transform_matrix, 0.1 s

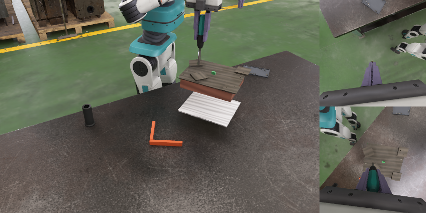R 377 -391 349, 0 0 -100, 100 -7 0, 27. L 399 390 263, 0 1 -100, -76 -65 -1, 2. Base. Camera 673 -1458 802, -33 73 -59, 91 41 0
right matrix: 0.069 0.998 -0.003 0.377 0.998 -0.069 0.003 -0.391 0.003 -0.003 -1.000 0.349; gripper: 0.027
left matrix: 0.650 -0.760 -0.005 0.399 -0.760 -0.650 0.013 0.390 -0.013 -0.005 -1.000 0.263; gripper: 0.002
base: 0.000 0.000 0.000

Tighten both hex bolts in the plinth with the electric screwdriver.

right matrix: 0.469 0.883 -0.001 0.397 0.883 -0.469 0.004 -0.386 0.003 -0.003 -1.000 0.351; gripper: 0.000
left gripper: 0.000
